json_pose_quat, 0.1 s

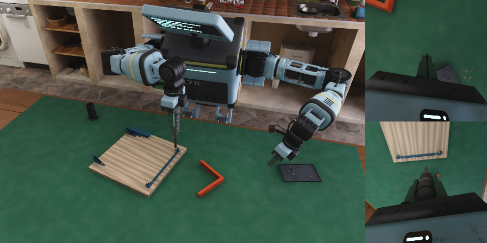R 513 -9 252, 0 -1 -100, -100 10 0, 35. L 452 369 69, 0 -38 -93, -88 44 -18, 2. Base. Camera 1317 261 889, -76 -23 -60, -27 96 -1
{"right": {"position": [0.513, -0.009, 0.252], "rotation": [0.003, 0.672, -0.740, 0.001], "gripper": 0.035}, "left": {"position": [0.452, 0.369, 0.069], "rotation": [0.099, 0.505, -0.842, 0.164], "gripper": 0.002}, "base": [0.000, 0.000, 0.000]}

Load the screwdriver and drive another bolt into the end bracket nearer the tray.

{"right": {"position": [0.512, -0.008, 0.254], "rotation": [0.003, 0.650, -0.760, 0.001], "gripper": 0.025}, "left": {"position": [0.463, 0.317, 0.073], "rotation": [0.149, 0.527, -0.806, 0.225], "gripper": 0.000}}
